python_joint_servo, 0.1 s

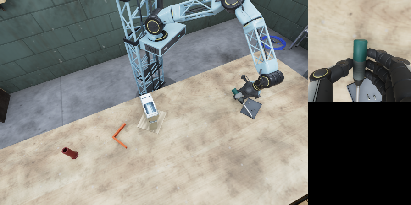R joints -18 66 -38 77 43 73 -94, 773 -14 69, -32 15 -94, 44 90 0, 25, tips 0 -26 175, 30 23 178, 0 23 177, -30 23 178. Torso joints 527. Base. Camera 770 -830 970, -42 39 -82, 78 62 -10
arm.servo_j([-0.309, 1.145, -0.663, 1.340, 0.746, 1.278, -1.644])
arm.gripper.move(0.025)
arm.move_thumb(0.000, -0.026, 0.175)
arm.move_index(0.030, 0.023, 0.178)
arm.move_middle(0.000, 0.023, 0.177)
arm.move_ring(-0.030, 0.023, 0.178)
torso.move(0.527)
base.move(0.000, 0.000, 0.000)

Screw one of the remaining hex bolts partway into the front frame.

arm.servo_j([-0.308, 1.151, -0.676, 1.331, 0.725, 1.292, -1.708])
arm.gripper.move(0.011)
arm.move_thumb(0.000, -0.003, 0.166)
arm.move_index(0.030, 0.010, 0.174)
arm.move_middle(0.000, 0.011, 0.174)
arm.move_ring(-0.030, 0.010, 0.174)
